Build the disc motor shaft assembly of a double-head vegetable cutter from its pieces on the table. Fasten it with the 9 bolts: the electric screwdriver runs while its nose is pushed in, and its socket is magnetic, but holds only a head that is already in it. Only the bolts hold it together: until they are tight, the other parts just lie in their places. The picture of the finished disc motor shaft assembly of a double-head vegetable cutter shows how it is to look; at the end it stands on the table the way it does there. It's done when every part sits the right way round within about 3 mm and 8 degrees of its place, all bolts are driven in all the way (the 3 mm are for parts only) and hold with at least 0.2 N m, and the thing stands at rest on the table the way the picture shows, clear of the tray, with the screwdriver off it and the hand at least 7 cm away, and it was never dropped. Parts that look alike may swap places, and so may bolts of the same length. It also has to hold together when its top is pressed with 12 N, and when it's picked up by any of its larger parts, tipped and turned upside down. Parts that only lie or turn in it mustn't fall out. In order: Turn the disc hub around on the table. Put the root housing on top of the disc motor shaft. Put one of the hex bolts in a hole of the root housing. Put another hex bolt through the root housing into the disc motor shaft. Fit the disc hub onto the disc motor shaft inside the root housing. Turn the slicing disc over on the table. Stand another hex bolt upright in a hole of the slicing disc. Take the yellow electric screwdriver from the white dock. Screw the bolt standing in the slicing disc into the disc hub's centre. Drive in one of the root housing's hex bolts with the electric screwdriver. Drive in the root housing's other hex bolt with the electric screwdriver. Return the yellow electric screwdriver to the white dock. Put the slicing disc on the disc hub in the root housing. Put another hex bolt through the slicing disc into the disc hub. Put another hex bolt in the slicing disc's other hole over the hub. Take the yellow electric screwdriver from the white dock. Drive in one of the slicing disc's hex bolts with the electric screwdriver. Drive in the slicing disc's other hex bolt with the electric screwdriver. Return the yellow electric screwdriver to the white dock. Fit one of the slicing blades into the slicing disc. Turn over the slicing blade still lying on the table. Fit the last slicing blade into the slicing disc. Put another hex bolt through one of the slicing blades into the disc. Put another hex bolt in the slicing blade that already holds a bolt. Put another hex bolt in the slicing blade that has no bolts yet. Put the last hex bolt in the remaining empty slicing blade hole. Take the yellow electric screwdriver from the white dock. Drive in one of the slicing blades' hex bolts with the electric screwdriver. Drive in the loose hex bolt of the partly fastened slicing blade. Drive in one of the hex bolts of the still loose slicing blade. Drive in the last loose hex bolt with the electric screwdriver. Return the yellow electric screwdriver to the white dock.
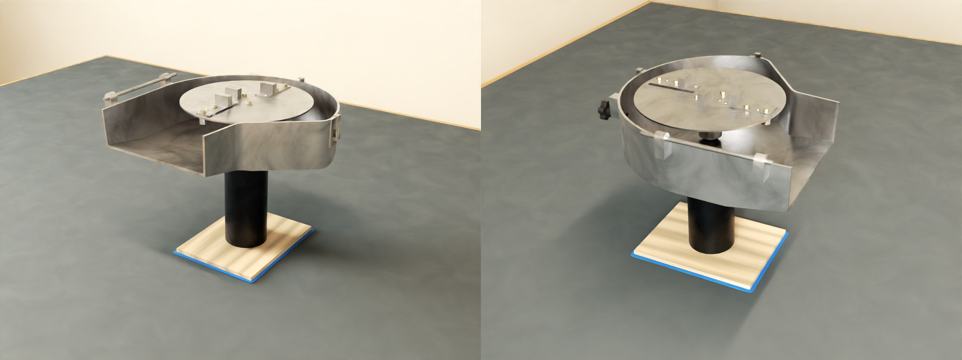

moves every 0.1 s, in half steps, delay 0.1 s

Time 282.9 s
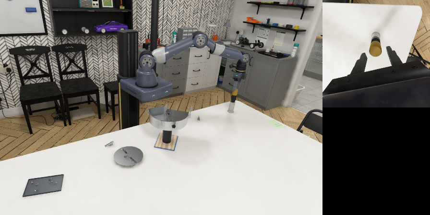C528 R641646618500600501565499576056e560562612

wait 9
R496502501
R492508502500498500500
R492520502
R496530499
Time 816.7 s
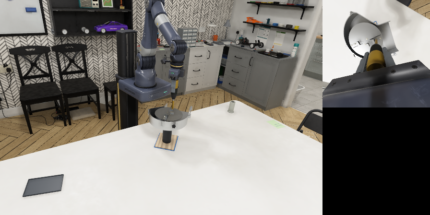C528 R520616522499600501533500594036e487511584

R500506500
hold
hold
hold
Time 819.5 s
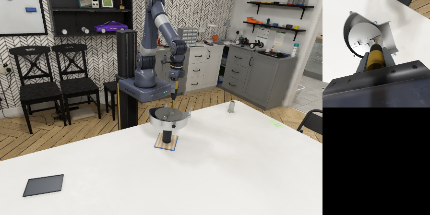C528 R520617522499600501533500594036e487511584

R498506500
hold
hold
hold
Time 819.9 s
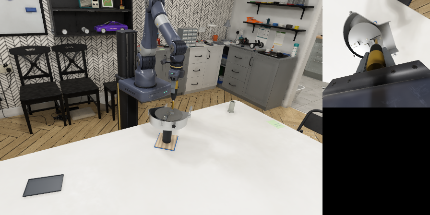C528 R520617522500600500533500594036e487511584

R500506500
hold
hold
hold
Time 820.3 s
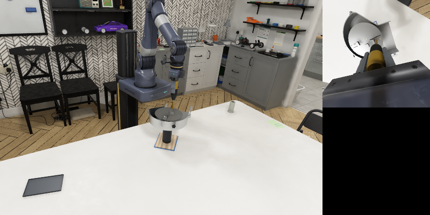C528 R520617522499600501533500594036e487511584

hold
hold
hold
hold
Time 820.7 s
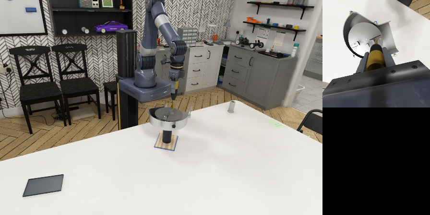C528 R520617522499600501533500595036e487511584

hold
hold
hold
hold
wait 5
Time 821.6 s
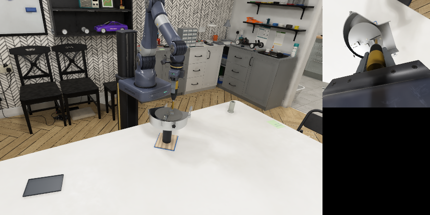C528 R520617522499600500533500594036e487511584

hold
hold
hold
hold
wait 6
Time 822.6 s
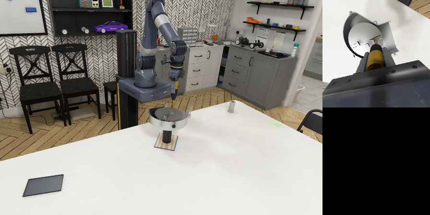C528 R520617522499600500533500594036e487511584

hold
hold
hold
hold
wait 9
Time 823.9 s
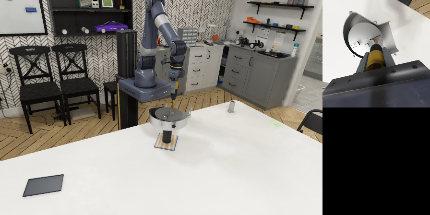C528 R520617522500600500533500594036e487511584

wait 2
R498500500
R498482500
R495464497
R493446489
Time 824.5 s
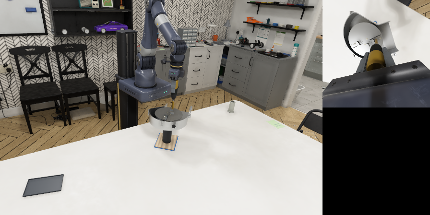C528 R520615522500600501533500594036e486511584

R490444476
R481452453
R472464432
R467482419
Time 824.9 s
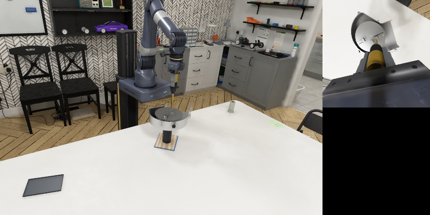C528 R517605517500600500533500594036e485511585

R467496417
R472512429
R480524447
R488530472
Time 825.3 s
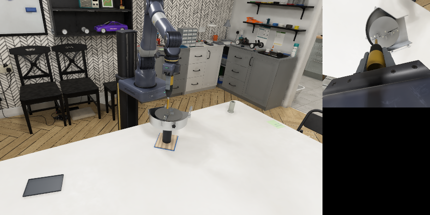C528 R511604499500600501533499594036e486514573

R493528489
R498516498
hold
hold
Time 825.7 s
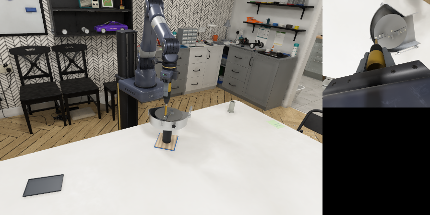C528 R509610495499600501533500594036e487517568

hold
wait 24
R497500503
R493508506
R491510506
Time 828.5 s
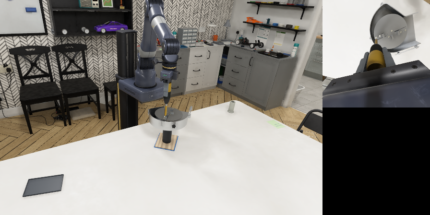C528 R509610495499600500533500594036e487516569

R495510503
R496508501
R498508500
R498504500
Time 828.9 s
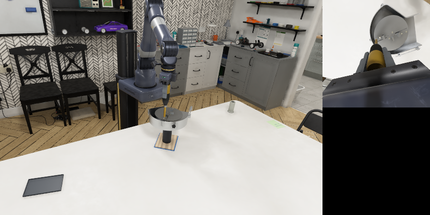C528 R508613496499600501533500594036e486517568

R500502502
R500502502
R500504502
R498504502
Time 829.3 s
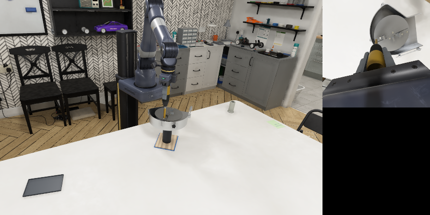C528 R508614496499600500533500594036e487517568

R498504502
R498506502
R498510502
R498510502
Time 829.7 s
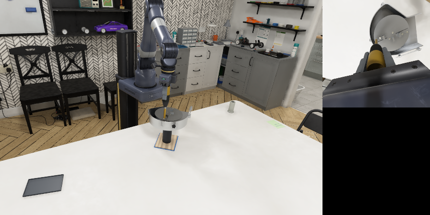C528 R508615496500600500533500594036e487517567

R498508502
R500508502
R500508502
hold
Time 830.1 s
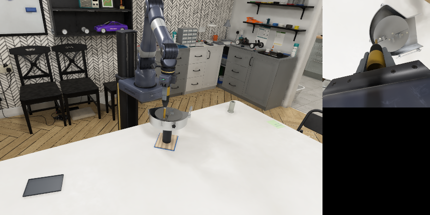C528 R508615496499600500533500594036e487517567

R498506500
hold
R500506500
hold
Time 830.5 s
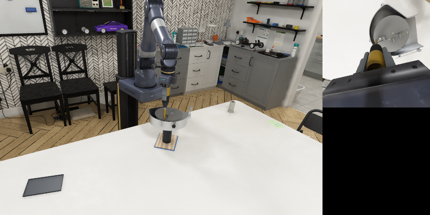C528 R508616496499600501533500594036e487517567

hold
hold
hold
R500506500
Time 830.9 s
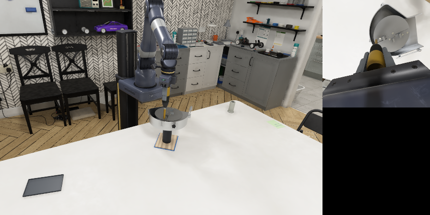C528 R508616496499600501533500594036e487517567

hold
hold
R498506498
hold
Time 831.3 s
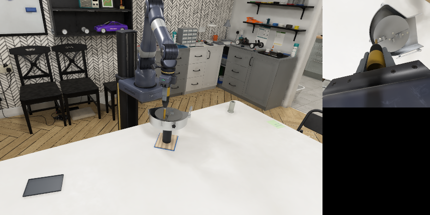C528 R508616496499600501533500594036e487517567

hold
hold
R500506500
hold
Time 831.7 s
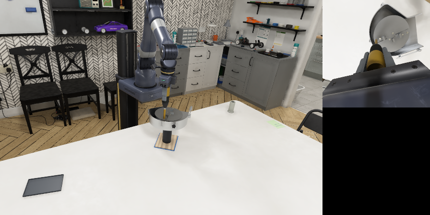C528 R508616496500600501533499594036e487517567

hold
hold
hold
hold
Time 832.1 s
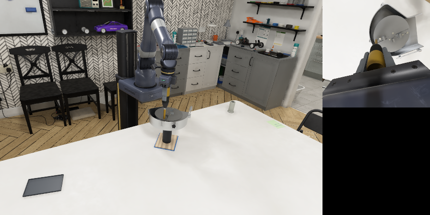C528 R508616496499600501533499594036e487517567

hold
hold
R498506500
hold
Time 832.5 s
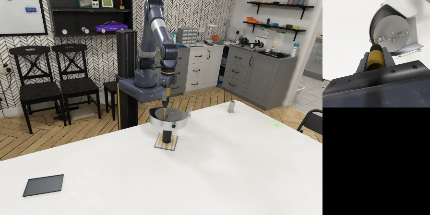C528 R508616496499600501533499594036e487517567

hold
hold
hold
hold
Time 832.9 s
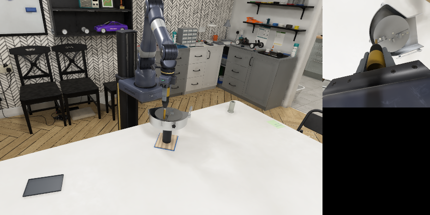C528 R508616496500600501533499594036e487517567

hold
R500506500
hold
hold
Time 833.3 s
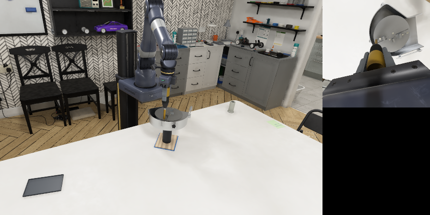C528 R508616496499600501533499594036e487517567

R500506500
hold
hold
hold
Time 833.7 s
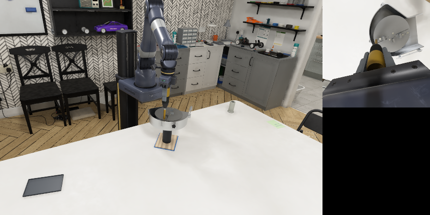C528 R508617496499600501533499594036e487517566

hold
hold
hold
hold
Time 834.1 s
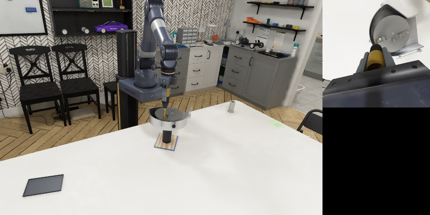C528 R508617496499600501533500594036e487517567

hold
hold
hold
hold
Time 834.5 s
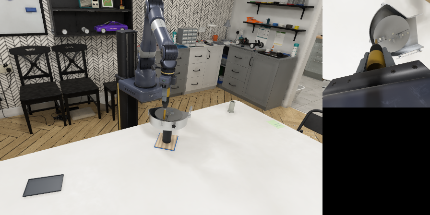C528 R508617496499600501533500594036e487517566

hold
hold
hold
hold
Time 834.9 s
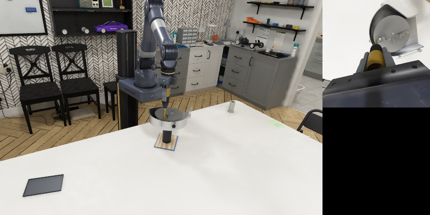C528 R508617496499600501533500594036e487517567

hold
hold
hold
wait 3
R498496500
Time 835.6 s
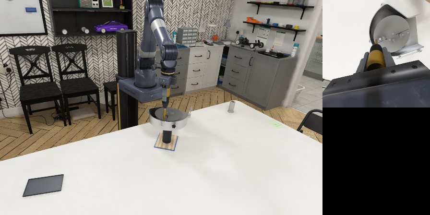C528 R508617496499600501532500595036e487517567

R498482500
R498468502
R501452506
R505460515
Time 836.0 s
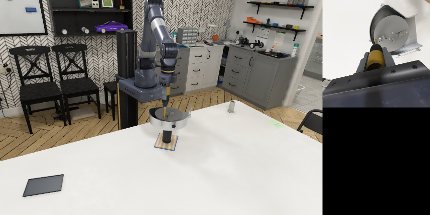C528 R508613496499600501533500594036e486517568

R509474521
R510492518500500498500
R507508513
R503512505
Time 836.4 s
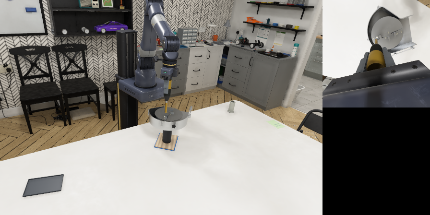C528 R510608500500600500533500594036e486515573

R500504502
hold
hold
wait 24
R496500499
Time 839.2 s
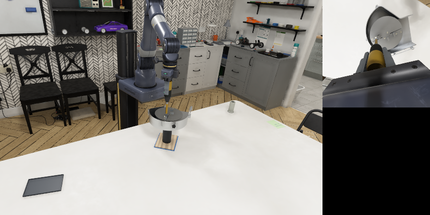C528 R510610500500600500533500594036e486515572

R491504496
R486508493
R486510493
R488512494
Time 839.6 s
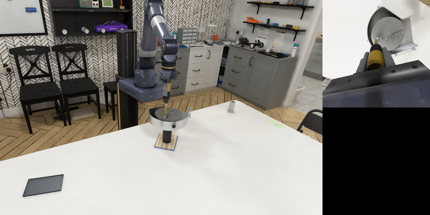C528 R508611499500600500533500594036e486515571

R496510499
R498508502
R498508502
R500506500
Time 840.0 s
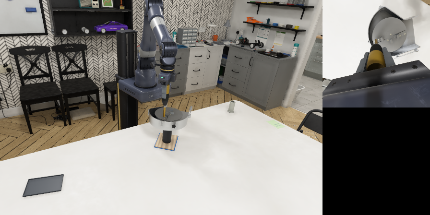C528 R507614499500600500533500594036e486516570

R500500500
R500496502
R499496504
R501496506
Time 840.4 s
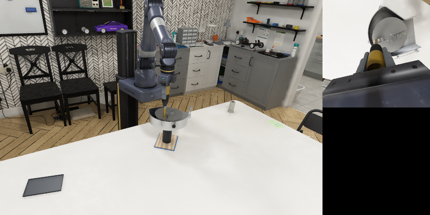C528 R507615499500600500533500594036e486516569

hold
R501498504
R501498504
R501496504
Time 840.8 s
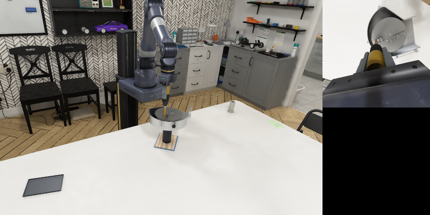C528 R508615499500600500533500594036e486516570

hold
hold
R498496500
R498492498
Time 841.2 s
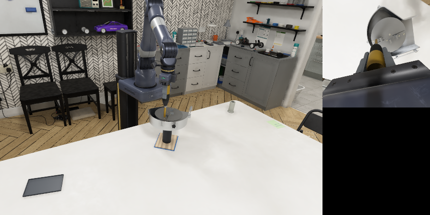C528 R508615500500600500533500594036e486516570

R496486499
R498480502
R505478505
R512480506
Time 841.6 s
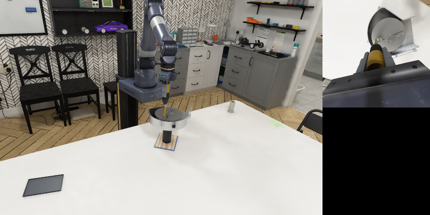C528 R508612500500600500533500594036e486515571

R512486506
R507490505
R502494502
hold
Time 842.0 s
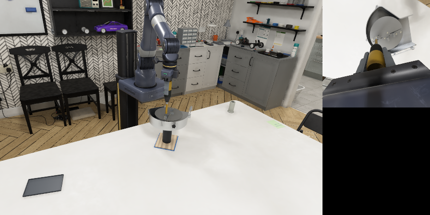C528 R510610500500600500533500594036e486515573

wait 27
R498498502
R495504505
R491508506
R491510504
